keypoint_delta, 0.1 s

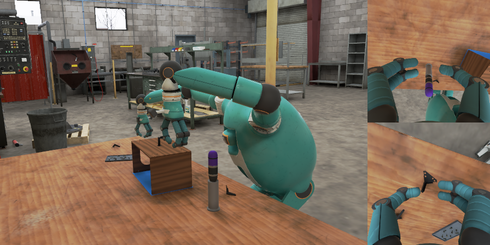R -269 505 2037, 0 100 -1, 78 0 -63, 31, tips 0 -24 129, 12 24 131, -12 24 131. L -41 288 1037, 0 100 1, -52 0 85, 37, tips 0 28 130, 12 -27 131, -12 -27 131. Base. Camera 1319, -1 20 98, 100 3 0

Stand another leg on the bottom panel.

R484502500516500493485500508t500507500i500491500m500491500 L500500500498500504502500496t500500500i500500500m500500500 B500500500
